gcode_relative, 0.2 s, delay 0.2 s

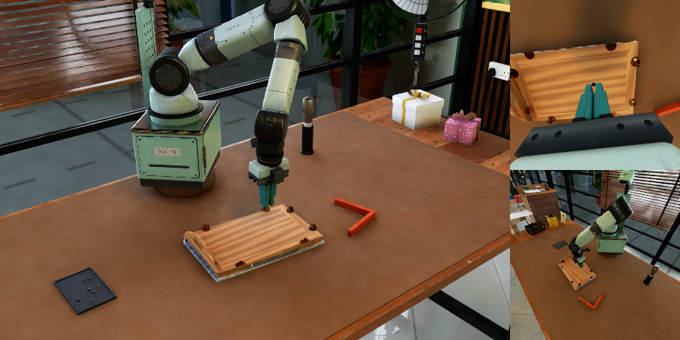R 298 -256 104, -7 7 -99, 72 69 0, 6. Camera 485 -1601 875, -14 88 -45, 99 15 -2

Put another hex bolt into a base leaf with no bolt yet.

G91 G1 X-4.9 Y18.8 Z-14.8 A0.5 B0.0 C-1.1 S3.7
